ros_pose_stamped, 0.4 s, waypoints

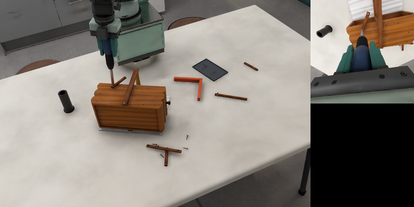R 348 -194 321, -3 -7 -100, 55 83 -8, 34. Camera 1240 -337 920, -67 22 -70, 39 92 -8
pose: {position: {x: 0.3483, y: -0.1938, z: 0.3211}, orientation: {x: -0.287, y: -0.957, z: 0.039, w: 0.004}}
gripper: {position: 0.0343}

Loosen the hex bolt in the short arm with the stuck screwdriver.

pose: {position: {x: 0.3501, y: -0.1945, z: 0.3151}, orientation: {x: -0.286, y: -0.957, z: 0.041, w: -0.010}}
gripper: {position: 0.0004}
